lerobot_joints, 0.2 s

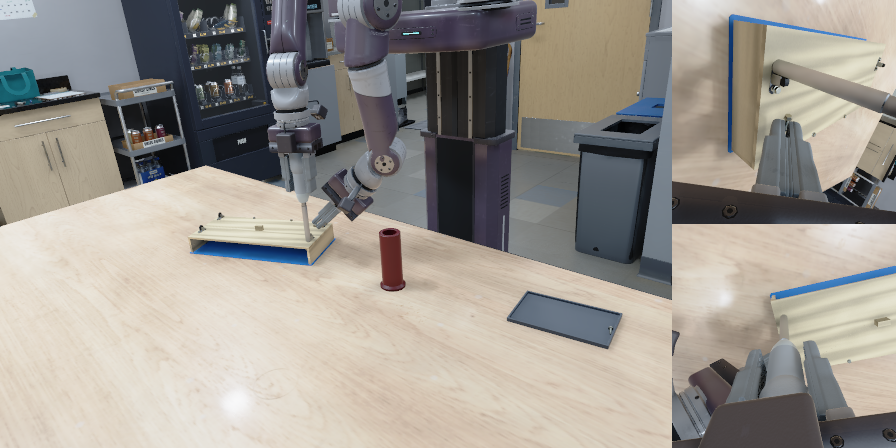R joints -28 55 34 67 -1 22 5, 446 13 168, 2 0 -100, 40 -92 1, 36. L joints -8 85 29 78 128 54 78, 392 -4 67, 28 -69 -67, 24 -62 74, 2. Torso joints 907. Base. Camera 1031 804 487, -59 -70 -39, -73 67 -10
{"right_j1.pos": -27.8, "right_j2.pos": 55.4, "right_j3.pos": 34.3, "right_j4.pos": 66.8, "right_j5.pos": -1.2, "right_j6.pos": 22.3, "right_j7.pos": 5.3, "right_grip.pos": 38, "left_j1.pos": -8.4, "left_j2.pos": 84.8, "left_j3.pos": 28.6, "left_j4.pos": 77.8, "left_j5.pos": 128.2, "left_j6.pos": 54.2, "left_j7.pos": 77.6, "left_grip.pos": 2, "t1.pos": 907.1, "forward.pos": 0.0, "left.pos": 0.0, "turn_left.pos": 0.0}

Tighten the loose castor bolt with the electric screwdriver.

{"right_j1.pos": -27.8, "right_j2.pos": 55.9, "right_j3.pos": 34.3, "right_j4.pos": 66.6, "right_j5.pos": -1.5, "right_j6.pos": 22.0, "right_j7.pos": 5.6, "right_grip.pos": 0, "left_j1.pos": -8.3, "left_j2.pos": 85.4, "left_j3.pos": 28.3, "left_j4.pos": 77.2, "left_j5.pos": 127.9, "left_j6.pos": 54.0, "left_j7.pos": 77.9, "left_grip.pos": 0, "t1.pos": 906.7, "forward.pos": 0.0, "left.pos": 0.1, "turn_left.pos": 0.0}
